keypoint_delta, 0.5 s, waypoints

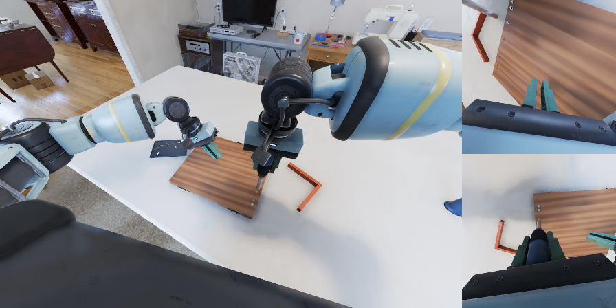R 86 325 231, 0 100 0, -97 0 24, 32. L -53 434 359, 52 84 -13, -84 53 11, 10. Base. Head 14 50. Camera 1255, 0 77 64, 100 0 0

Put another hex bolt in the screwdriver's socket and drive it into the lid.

R500499500469501508531501492 L467489518465514533441532488 B500500500 E500500
